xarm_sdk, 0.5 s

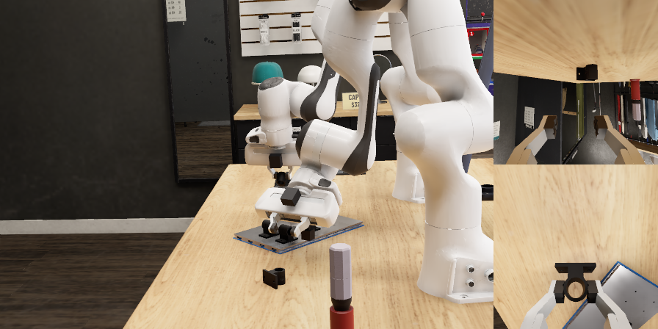R 455 -225 107, -5 -20 -98, -98 20 1, 25. L 414 249 93, 39 75 -53, -89 46 0, 44. Camera 285 1829 600, 13 -97 -22, -99 -12 -5
right.set_servo_cartesian([455.4, -225.1, 107.1, 179.6, -12.1, -101.5])
right.set_gripper_position(266)
left.set_servo_cartesian([414.4, 249.5, 93.2, 179.9, 58.0, -117.3])
left.set_gripper_position(467)

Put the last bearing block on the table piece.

right.set_servo_cartesian([394.5, -142.9, 109.1, 178.9, 8.9, -73.7])
right.set_gripper_position(2)
left.set_servo_cartesian([404.4, 325.0, 59.9, 180.4, 58.8, -139.9])
